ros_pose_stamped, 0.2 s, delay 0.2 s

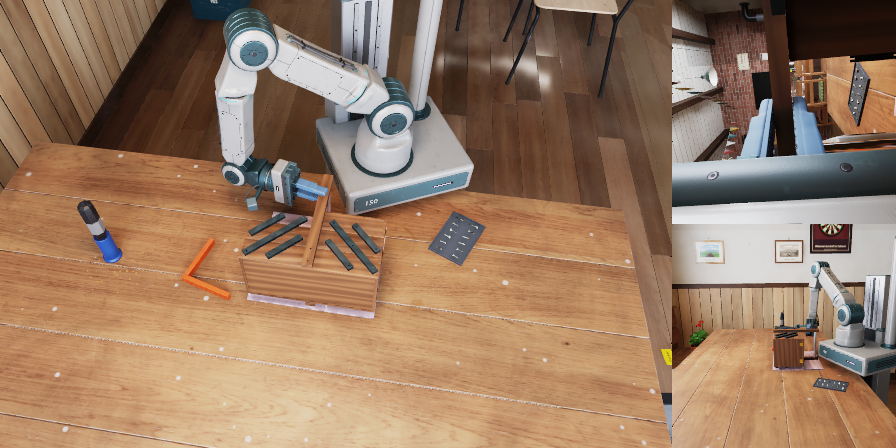R 186 -203 943, 65 76 1, 0 1 -100, 15. Base. Camera 996 -430 1937, -57 19 -80, 30 95 0
pose: {position: {x: 0.1863, y: -0.2027, z: 0.9426}, orientation: {x: -0.660, y: 0.245, z: -0.246, w: 0.667}}
gripper: {position: 0.0152}
base: {forward: 0.0000, left: 0.0000, turn_left: 0.000}

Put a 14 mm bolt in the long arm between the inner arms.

pose: {position: {x: 0.1832, y: -0.2060, z: 0.9425}, orientation: {x: -0.659, y: 0.245, z: -0.246, w: 0.667}}
gripper: {position: 0.0301}
base: {forward: -0.0001, left: 0.0000, turn_left: 0.000}
